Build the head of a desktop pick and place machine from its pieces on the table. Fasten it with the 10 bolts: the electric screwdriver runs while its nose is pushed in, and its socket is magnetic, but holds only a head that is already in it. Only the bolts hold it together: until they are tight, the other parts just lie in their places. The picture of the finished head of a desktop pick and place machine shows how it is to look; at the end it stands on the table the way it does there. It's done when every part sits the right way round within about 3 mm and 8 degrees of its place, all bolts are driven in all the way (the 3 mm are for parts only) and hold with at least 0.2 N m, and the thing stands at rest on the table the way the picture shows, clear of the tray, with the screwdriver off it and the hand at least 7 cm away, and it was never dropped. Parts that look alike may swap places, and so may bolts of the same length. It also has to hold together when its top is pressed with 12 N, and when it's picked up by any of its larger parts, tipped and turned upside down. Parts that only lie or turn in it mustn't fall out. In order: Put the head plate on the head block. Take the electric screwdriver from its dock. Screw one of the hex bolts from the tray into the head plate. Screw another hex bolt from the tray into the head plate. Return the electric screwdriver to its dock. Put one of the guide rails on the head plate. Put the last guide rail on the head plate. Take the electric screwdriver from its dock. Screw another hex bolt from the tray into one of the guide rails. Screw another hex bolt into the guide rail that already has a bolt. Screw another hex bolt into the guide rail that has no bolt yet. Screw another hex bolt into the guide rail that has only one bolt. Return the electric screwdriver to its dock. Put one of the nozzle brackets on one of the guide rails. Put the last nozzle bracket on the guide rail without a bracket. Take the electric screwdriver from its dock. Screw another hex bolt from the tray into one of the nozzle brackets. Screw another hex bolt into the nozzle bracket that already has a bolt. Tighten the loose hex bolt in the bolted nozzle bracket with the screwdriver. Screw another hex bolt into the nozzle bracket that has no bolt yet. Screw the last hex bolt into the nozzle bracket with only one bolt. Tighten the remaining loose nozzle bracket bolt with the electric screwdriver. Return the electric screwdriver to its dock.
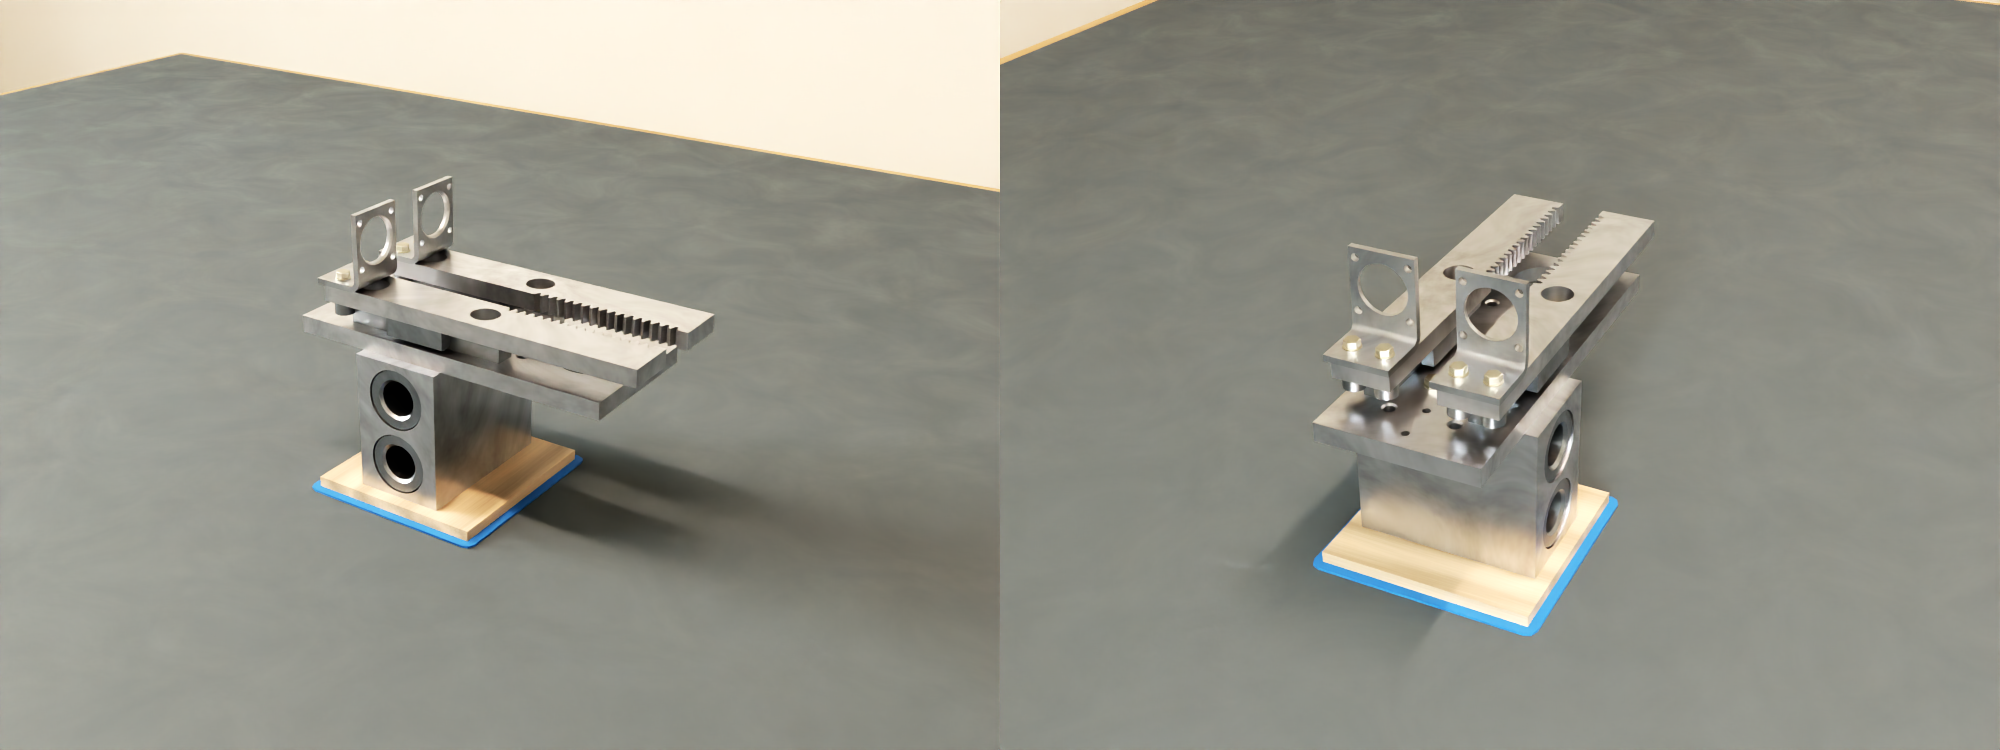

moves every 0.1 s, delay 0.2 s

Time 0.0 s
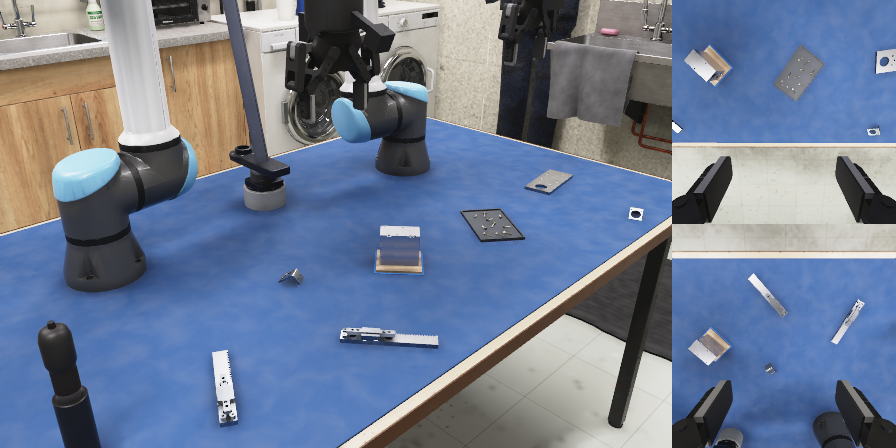C526 R501555450500600500425500434085 L588553529500600500575500566086

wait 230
R499500500500500500477 L500500500500500500496
R496501496500498500500 L502503503500498500500
R491503492500495500500 L505507508500495500500
R481507485500491500500 L509513515500491500500
R472510478500487500500 L513519521500487500500
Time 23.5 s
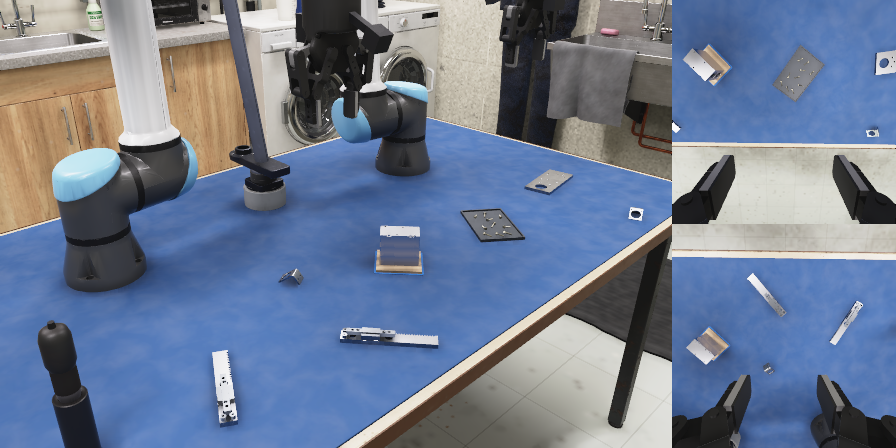C526 R499556448500600500427500431062 L589555530500600500573500569081

R467512473500485500500 L516523525500485500500
R465512471500483500500 L518526528500483499500
R464512470499482500500 L518526529500482499500
R463513470499482501500 L519527530500482499500
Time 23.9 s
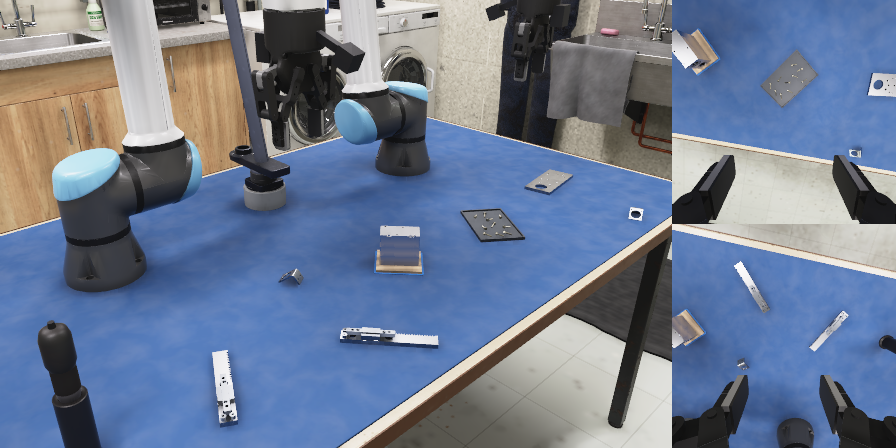C526 R485561437501600501445501417062 L595565541500600500556500583081

R463513470499483501500 L519526529500483499500
R463513470499482500500 L518526529500482499500
R463513470500482501500 L518527529501482500500
R462513469499482501500 L518527529501482500500
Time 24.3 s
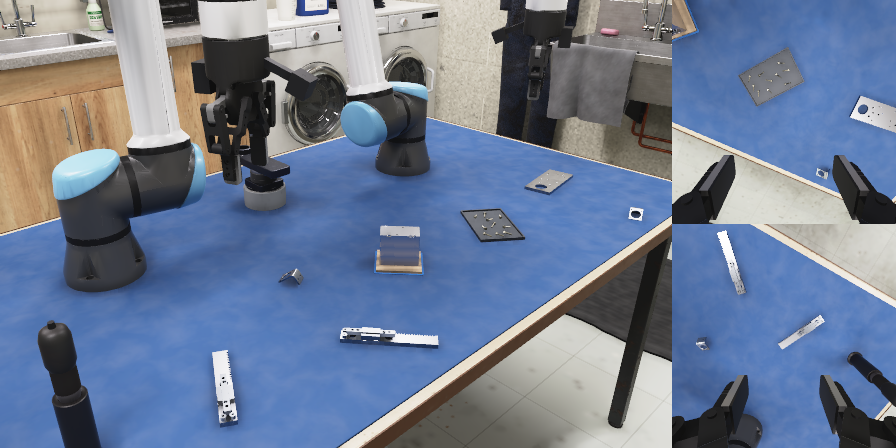C526 R469566424501600500469501405062 L604576554500600499531501595082

R463513470499483501500 L518527529501482499500
R462513470499482501500 L519527530500482499500
R463513470499482501500 L519527529500482499500
R463513469499483500500 L518526529501482499500
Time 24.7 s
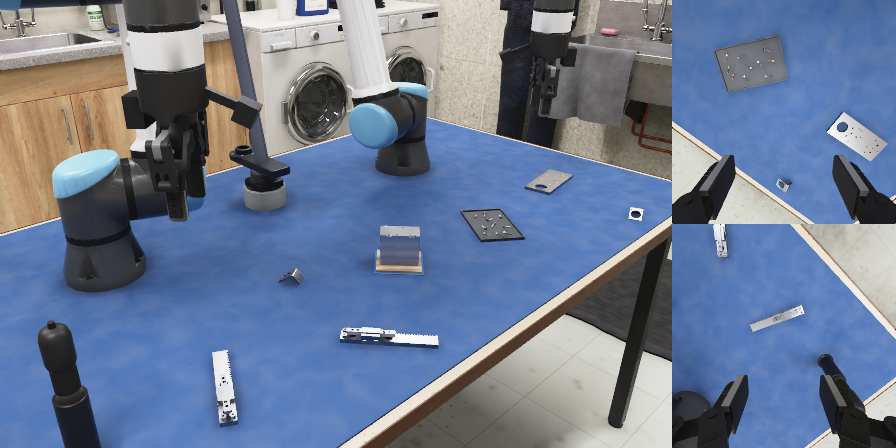C526 R452572411500600500496500400062 L612589567499600500504500600082

R463513469500483501500 L518526529501482499500
R463514469500482501500 L519527529501482499500
R465513471499483501500 L519527529501483499500
R465514472499483501500 L519527530500482499500
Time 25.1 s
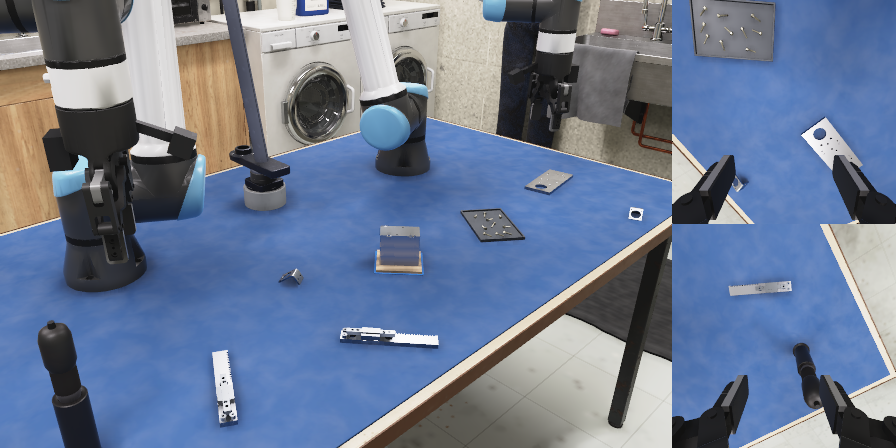C526 R436578397501600500523500403062 L620600579500600500477500597082

R472512477499486500500 L518526529500482499500
R479512482500490500500 L518527529501482499500
R488510490499495501500 L519527529501482499500
R495509496 L519527530501482499500
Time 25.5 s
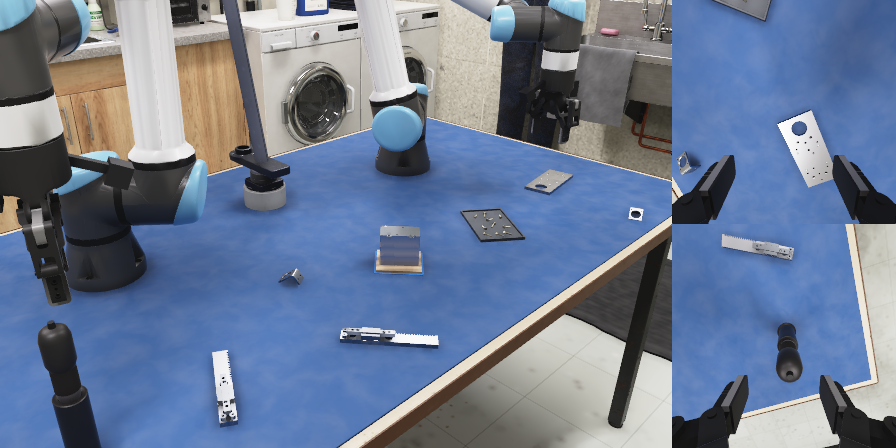C526 R424583387501600500543500410062 L628612592500600500451500587082

R499506499 L518527528501483500500
R500504500 L517526526500484499500
L514524521500487499500
L510519515501491499500
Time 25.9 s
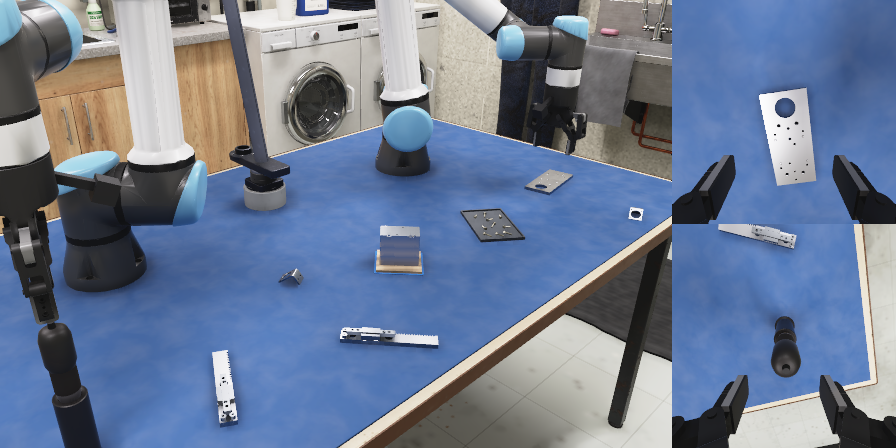C526 R422587386500600500544500410062 L636624604500600500430500572082

L505516508501495499500
L502512503
L501508500
L500505500
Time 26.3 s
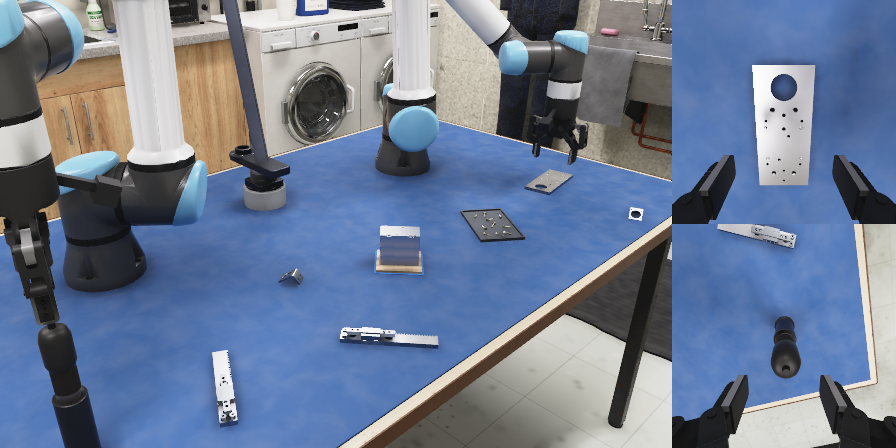C526 R422587386500600499544500410062 L639631609500600500424500565082

hold
hold
hold
hold
hold
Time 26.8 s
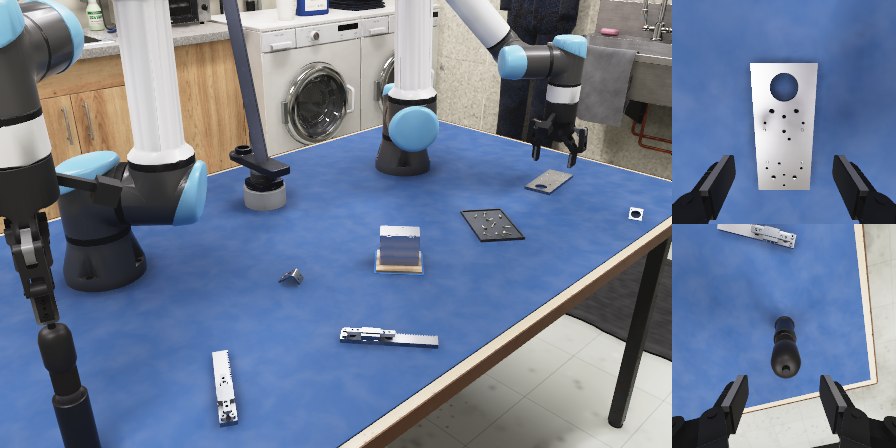C526 R422587386500600499544500410062 L639633609501600500424500565082

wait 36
L500503500
L500506500
L500511499
L500516499500500501500
L499517500
L499516500
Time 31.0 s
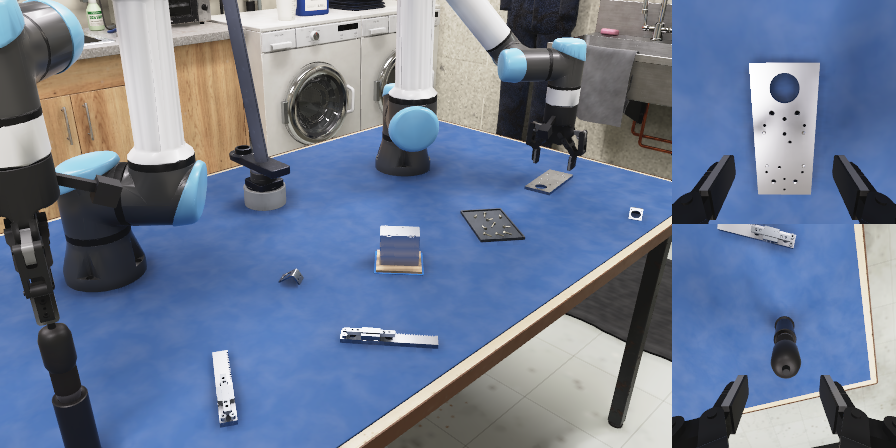C526 R422587386500600499544500410062 L638636608500600500424500565081

L500513500
L500510500
L500506500
L500503500
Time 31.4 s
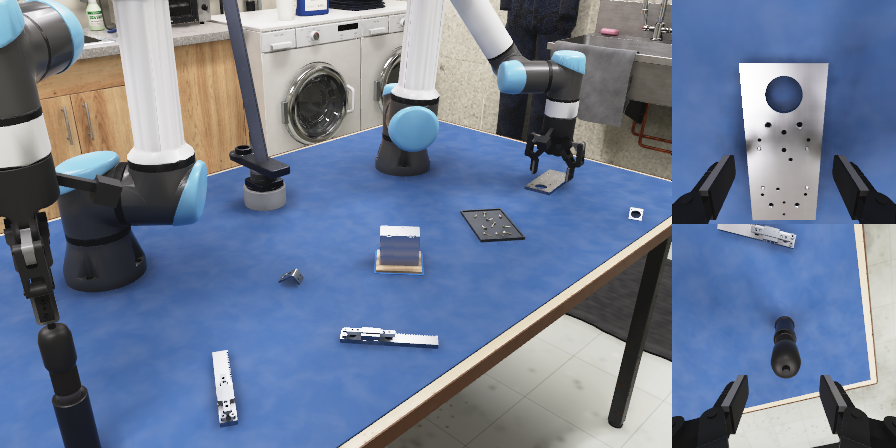C526 R422587386500600499544500410062 L638643608499600500424499565082

L500501500
L500501500500500500460
L500500500500500500460
L500500500500500500460
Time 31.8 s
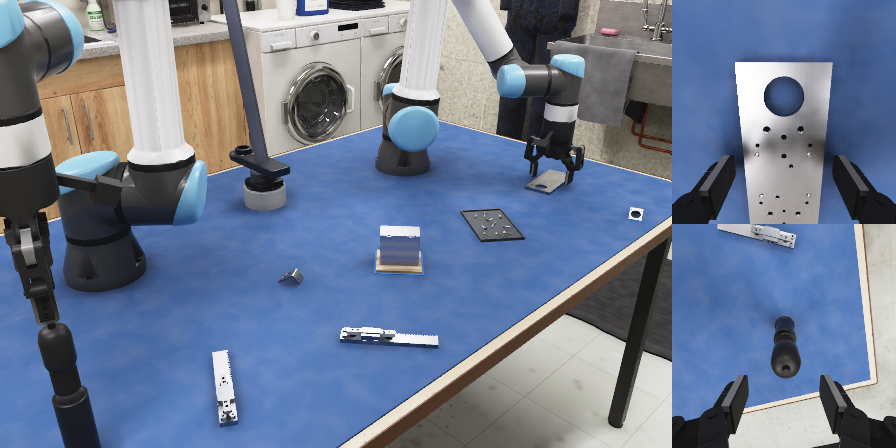C526 R422587386500600499544500410062 L638644608500600500424499565081

L500501500500500500490
L500500500500500500490
L500500500500500500490
hold
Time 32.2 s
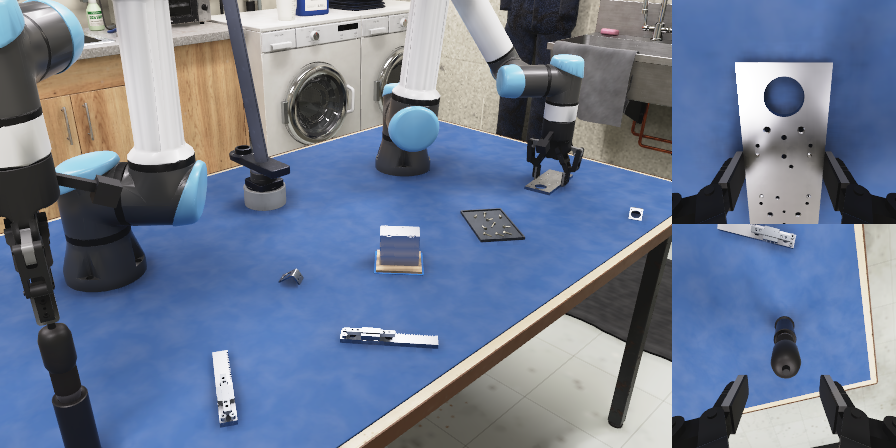C526 R422587386500600499544500410062 L638644608500600500424500565064

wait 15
L500499500
L500496500
L500492500
L499486499500501500500
L496483497500503500500
L491484492501506500500
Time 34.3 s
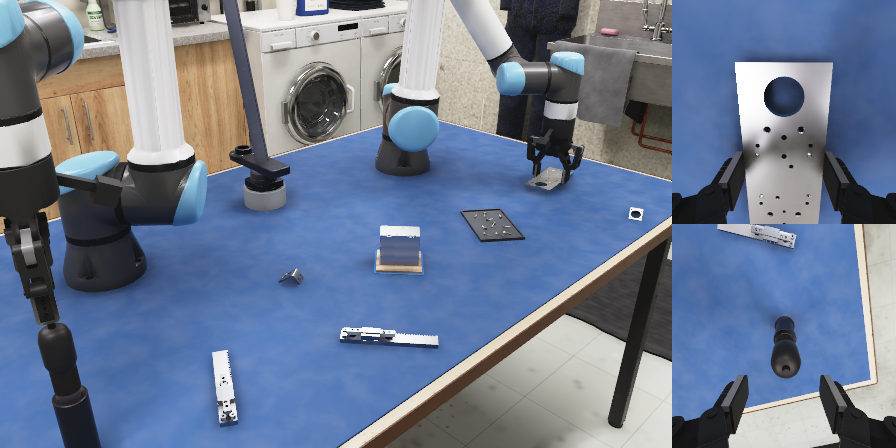C526 R422586386500600499544500410062 L638641608500600500425500566064

L485488486501510501500
L480492481500515501500
L477493477499518500500
L476494476499518500500
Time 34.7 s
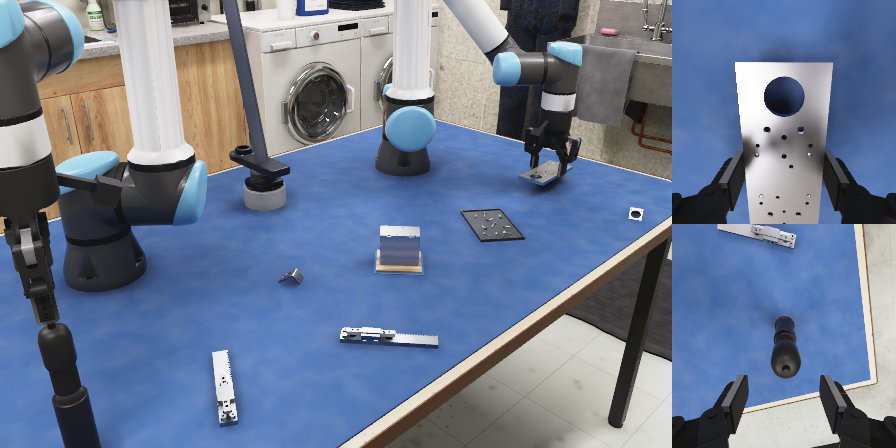C526 R422587386500600499544500410062 L632635603500600501436499577064

L474495475500518501500
L475495475500518501500
L476495476499518500500
L475495475499518500500
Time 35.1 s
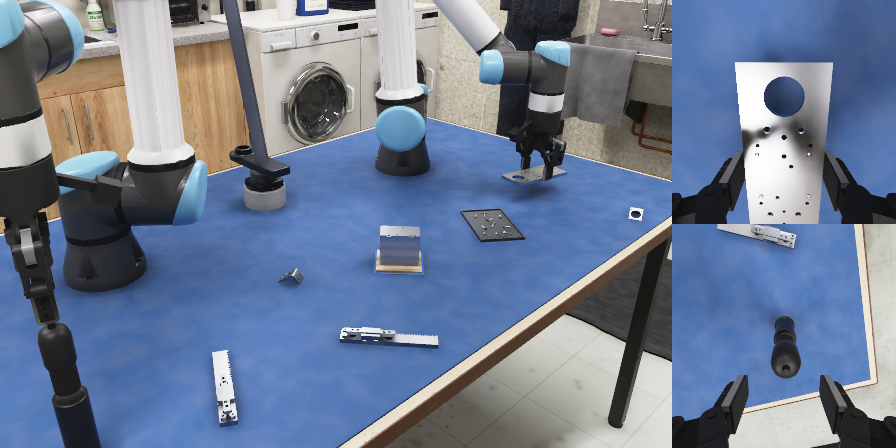C526 R422587386500600499544500410062 L621633592500600501459499591064

L475495475500518501500
L476494476500518501500
L477495477499518501500
L476495475499518500500
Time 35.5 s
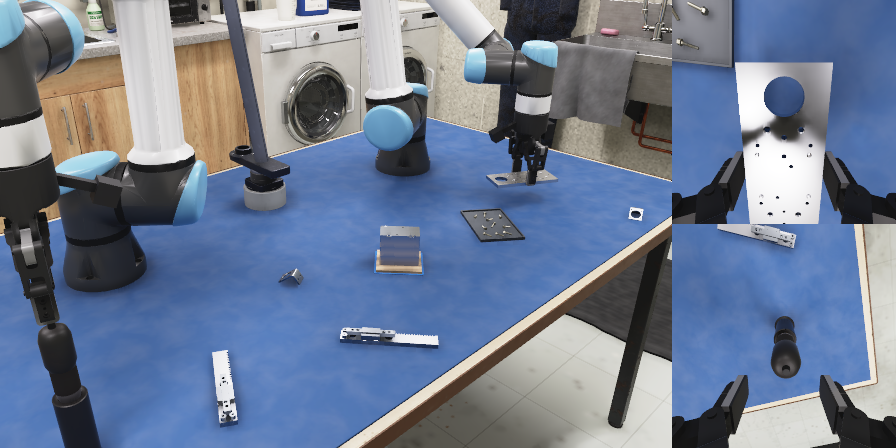C526 R422587386500600499544500410062 L610631581500600501486499599064

L476495476499517500500
L476495476499518501500
L475495476499519501500
L475495476500518501500
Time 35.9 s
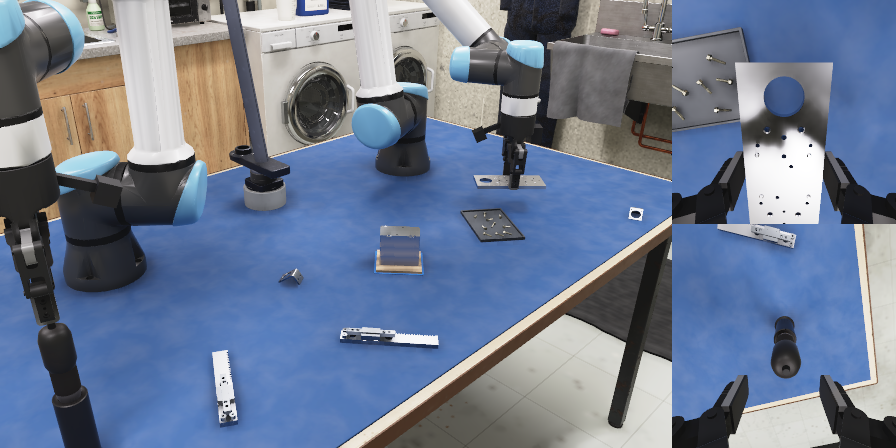C526 R422587386500600499544500410062 L599629570500600501514499599064

L476495475500518500500
L476495475499518501500
L476495476499518501500
L476495476499518501500
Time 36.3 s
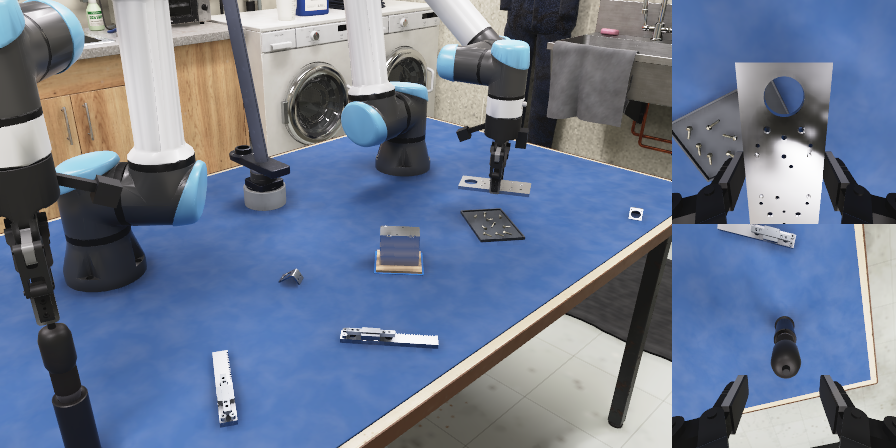C526 R422587386500600499544500410062 L588627560500600501541499591064

L476495476500518501500
L476495475500518500500
L476495475499517500500
L475494475499518501500
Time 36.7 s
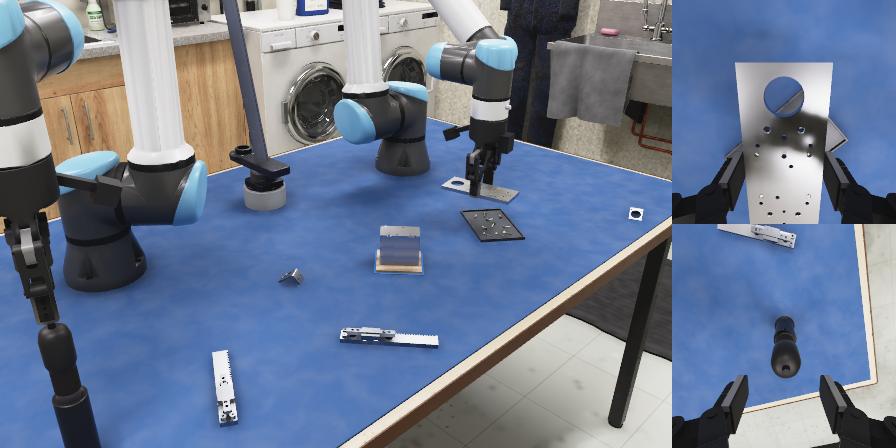C526 R422586386500600499544500410062 L577625549500600501564499576064

L475495476500518501500
L475495476499518501500
L475495475499518501500
L476495475499518500500
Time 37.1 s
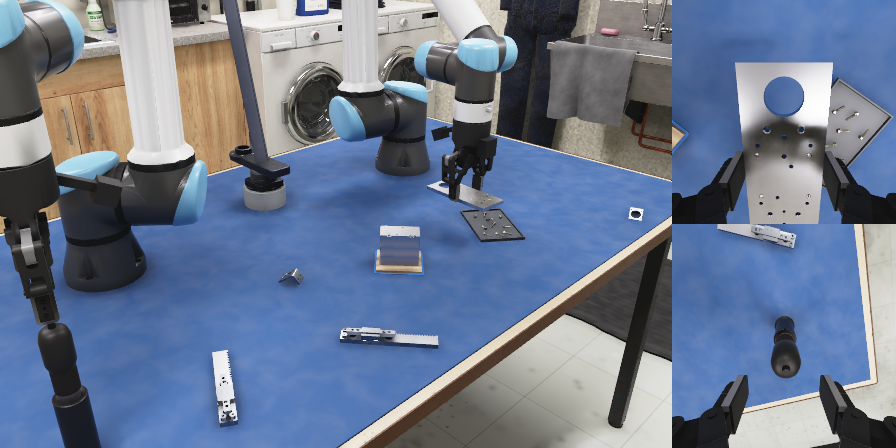C526 R422587386500600499544500410062 L566623538500600501583500556064

L475496476500518500500
L475496476500518501500
L475495476499518501500
L476495475499519501500
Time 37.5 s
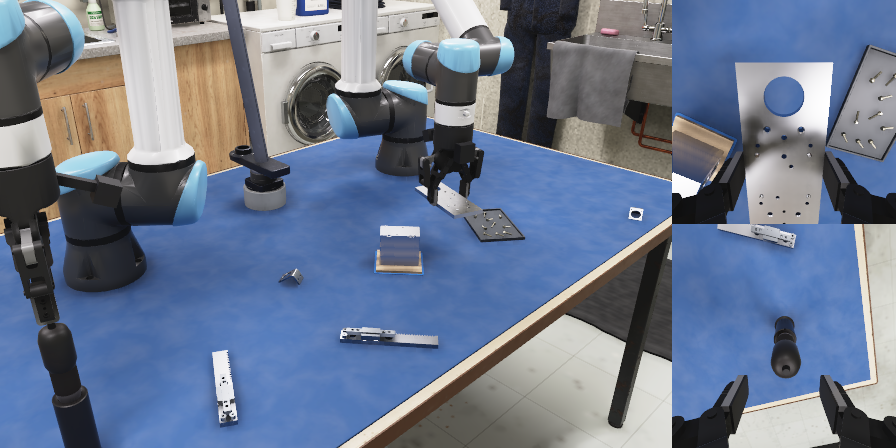C526 R422586386500600499544500410062 L555621528500600501595499531064

L477495476499518501500
L476496477500517501500
L478497479500516500500
L484500484499512500500
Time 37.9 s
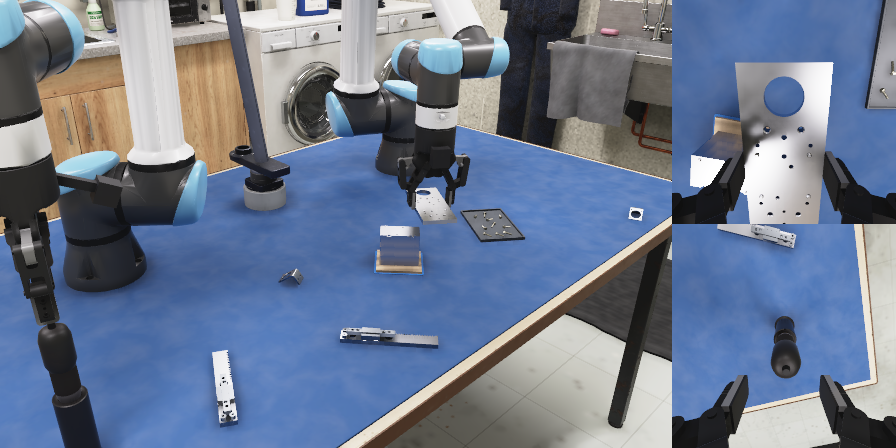C526 R422586386500600499544500410062 L544619517500600501600500504064

L489504489499508500500
L495507494499504501500
L498508498
L500505500500500500500
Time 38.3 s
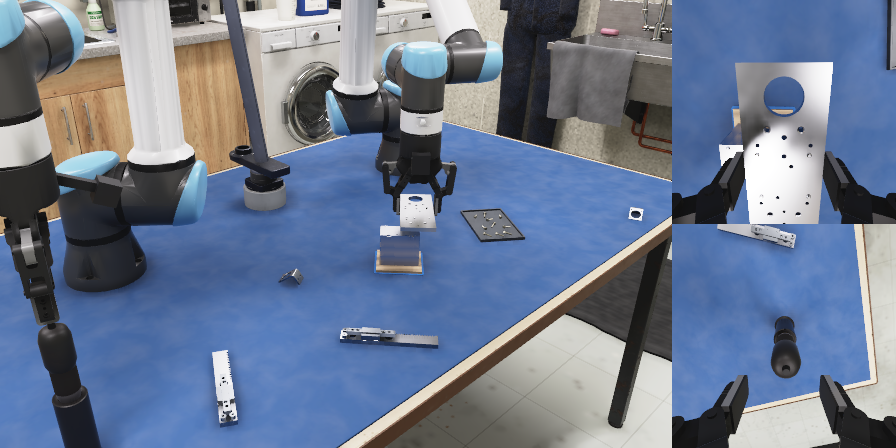C526 R422587386500600499544500410062 L539621512500600500600500490064

L500503500
L500501500
hold
hold
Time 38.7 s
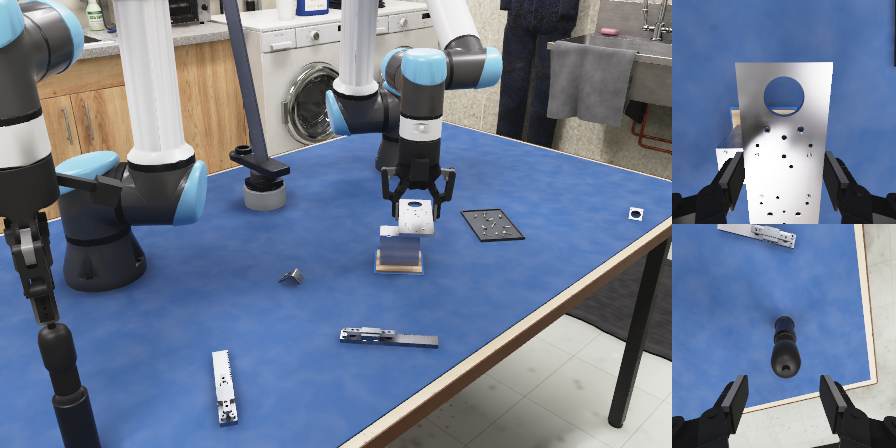C526 R422587386500600499544500410062 L539623512500600501600500490064

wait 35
L496500500
L490501501
L485503501499500500500
L484504501
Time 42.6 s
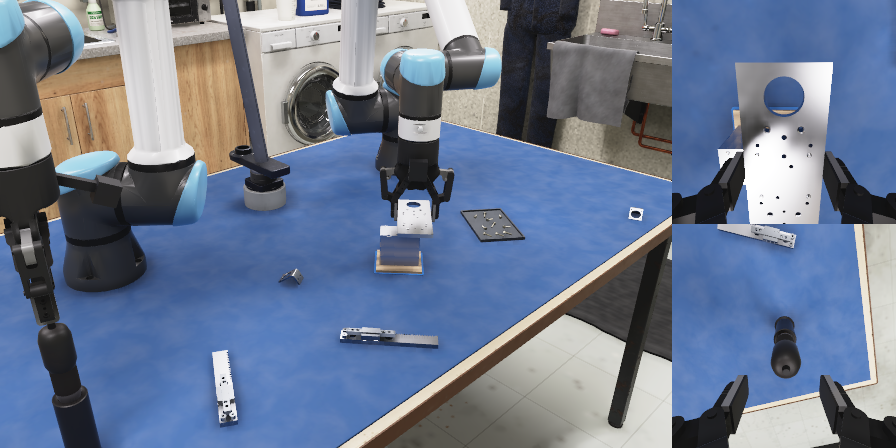C526 R422587386500600499544500410062 L537623512500600501600500490064

L488505501
L494506500
L499505500
L500503500
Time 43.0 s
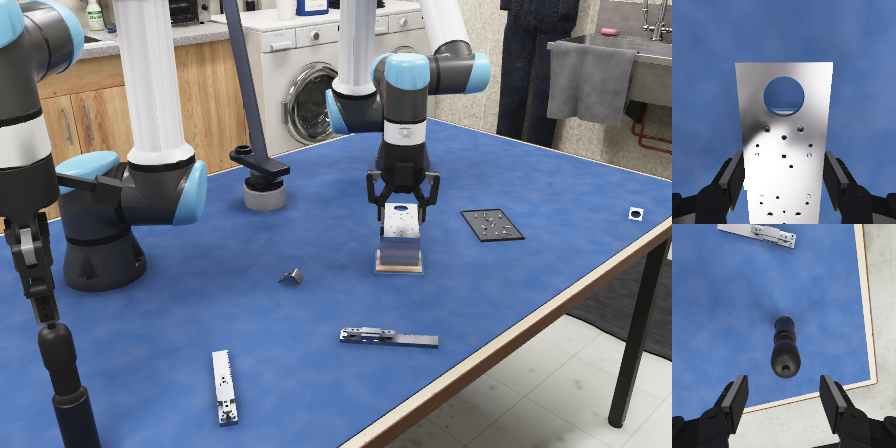C526 R422587386500600499544500410062 L532625512500600500600500490064

L500502500
hold
hold
hold
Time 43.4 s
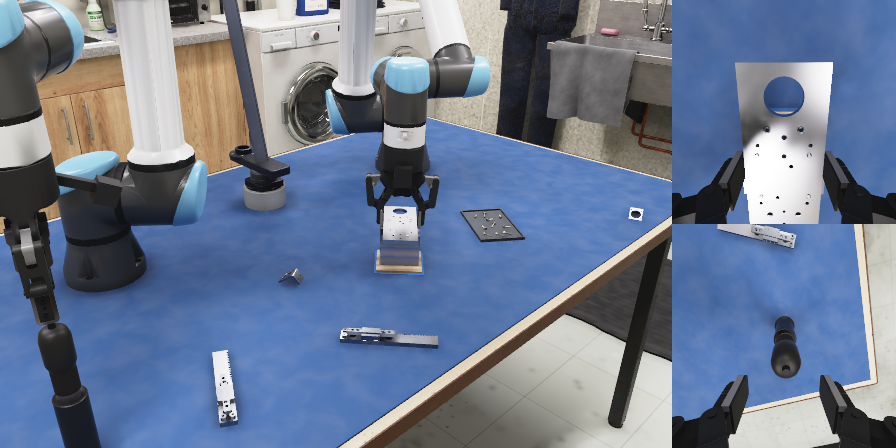C526 R422587386500600499544500410062 L532626512500600500600500490064

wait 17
L501501501500500500514
L501501501500500500512
hold
hold
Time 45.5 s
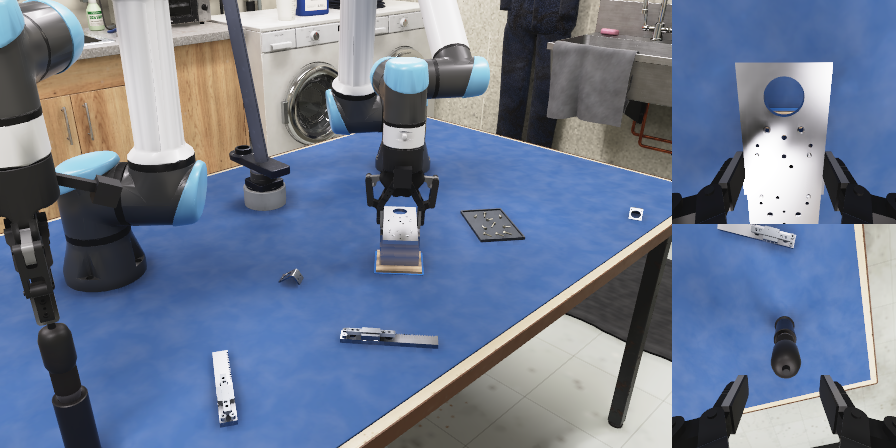C526 R422587386500600499544500410062 L532626512500600500600500490077

hold
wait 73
R500502500 L500498500
R500505499 L500495500
R500511499 L500490500
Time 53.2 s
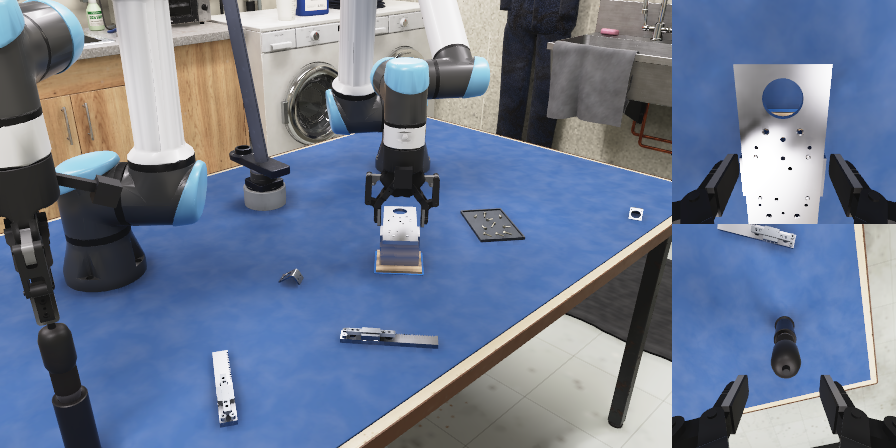C526 R422587386500600499544500410062 L532626512500600500600500490076

R499517499 L502485501500500500460
R499522499 L507481503500500500460
R500525499 L512481506501500500460
R500525500 L521484510500500500470
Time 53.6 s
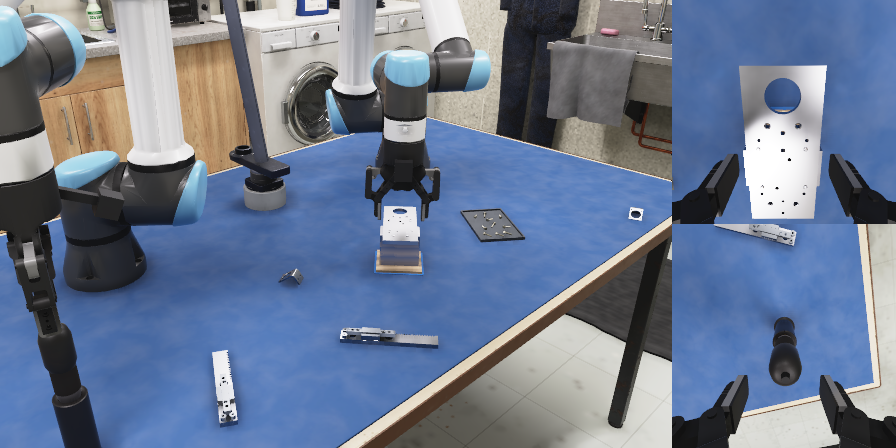C526 R422592385500600500544500410062 L533621513500600499600500490054

R500523500 L529489514500499500500
R500517500 L534494517
R500511500 L538499519
R500504500 L539501519
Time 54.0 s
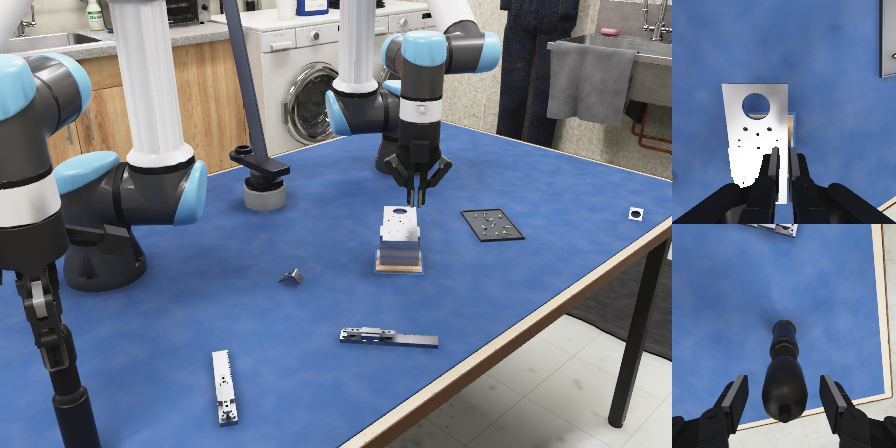C526 R422603385500600500544500410062 L543615518500600499600500491007

R500502500500500500460 L539502519501499499500
R500500500500500500460 L538503519
R500500500500500500460 L537505518
R500500500500500500490 L538507519
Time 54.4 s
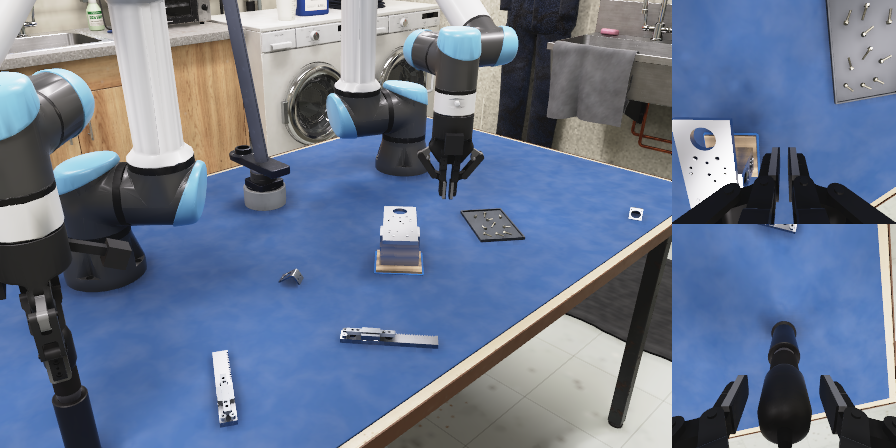C526 R422605385500600500544500410042 L560615526500600500600500492007

R500500500500500500490 L537509518500499500500
R500500500500500500490 L536509517
L532508516500499499500
L524506512
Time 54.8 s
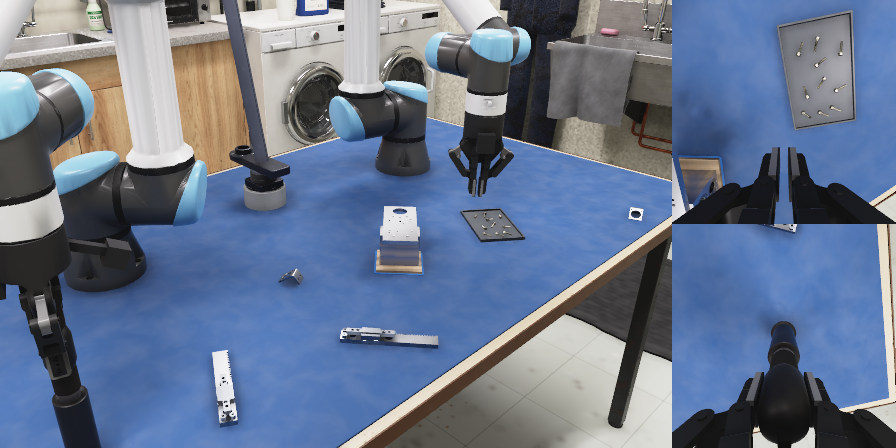C526 R422605385500600499544500410035 L577619534499600499600501493007

L515504507
L507502503501500499500
hold
L500500500
